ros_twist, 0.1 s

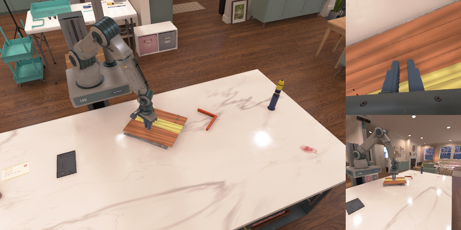R 416 231 72, -2 -3 -100, -89 -46 3, 12. Base. Camera 1300 31 1047, -66 26 -70, 38 92 -1

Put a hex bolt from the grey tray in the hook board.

twist: {linear: {x: -0.020, y: -0.227, z: 0.004}, angular: {x: -0.46, y: -0.26, z: 0.00}}
gripper: {position: 0.012}
cmd_vel: {linear: {x: 0.000, y: 0.000}, angular: {z: 0.00}}
